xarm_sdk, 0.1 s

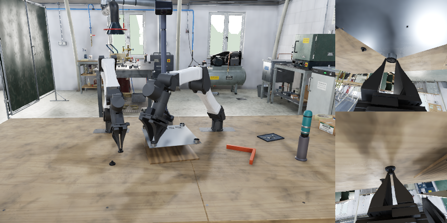R 342 -213 19, 59 19 -78, -30 95 0, 8. L 464 -56 105, 36 -34 -87, 66 75 -2, 26. Camera 1451 -45 502, -96 4 -27, 4 100 0
right.set_servo_cartesian([342.5, -212.8, 19.3, -179.7, 38.4, -162.1])
right.set_gripper_position(89)
left.set_servo_cartesian([463.8, -56.1, 104.6, -178.5, 29.7, 139.6])
left.set_gripper_position(291)

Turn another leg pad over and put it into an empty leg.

right.set_servo_cartesian([342.5, -213.1, 19.6, -179.6, 38.3, -162.1])
right.set_gripper_position(66)
left.set_servo_cartesian([465.5, -58.6, 104.5, -177.8, 30.2, 141.2])
left.set_gripper_position(271)
